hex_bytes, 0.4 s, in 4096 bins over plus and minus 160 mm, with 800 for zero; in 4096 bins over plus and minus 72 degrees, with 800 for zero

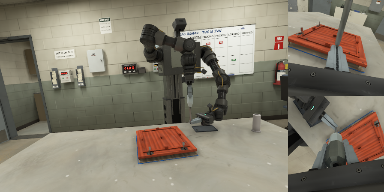R 271 152 822, 1 100 -1, -27 0 -96, 34. L 280 333 826, -95 8 -31, -31 0 95, 2. Base. Camera 428, -1 16 99, 100 9 0

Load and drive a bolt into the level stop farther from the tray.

808803805800800800C7F800800800800800800F7C800800800
